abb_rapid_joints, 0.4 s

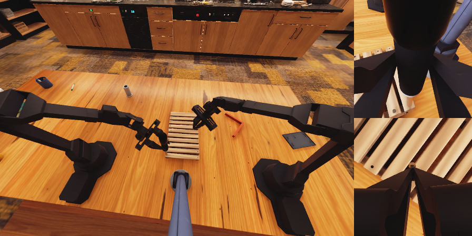R joints 56 15 98 23 55 90, 263 -54 97, -14 37 -92, 73 67 16, 2. L joints 60 -9 138 95 46 57, 113 81 166, -34 -86 -39, -93 37 0, 29. Camera -87 8 659, 58 6 -81, 11 -99 0
T_ROB_R: MoveAbsJ [55.8,15.0,98.1,23.3,54.9,90.0], vmax, fine, tool0;
T_ROB_R: g_MoveTo 1.8;
T_ROB_L: MoveAbsJ [60.4,-9.0,137.7,94.7,45.9,57.3], vmax, fine, tool0;
T_ROB_L: g_MoveTo 29.0;

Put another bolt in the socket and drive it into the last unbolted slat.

T_ROB_R: MoveAbsJ [66.2,16.8,97.2,25.9,52.6,105.0], vmax, fine, tool0;
T_ROB_R: g_MoveTo 0.0;
T_ROB_L: MoveAbsJ [60.4,-8.9,137.7,94.8,45.8,57.3], vmax, fine, tool0;
T_ROB_L: g_MoveTo 23.9;
